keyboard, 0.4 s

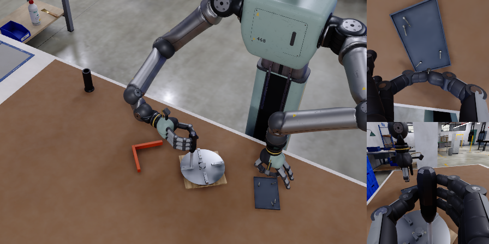R 59 1284 1111, 81 3 -58, -58 -3 -82, 23, tips 0 -21 145, 23 20 146, 0 19 146, -23 19 147. L 363 1396 1035, 3 100 -2, -90 4 43, 0, tips 0 8 128, 23 -84 142, 0 -6 130, -23 -85 142. Base. Camera 1477, 2 73 68, 100 -2 0

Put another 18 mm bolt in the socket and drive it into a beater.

R> x15 L> a11 r16 s42 q31 j1
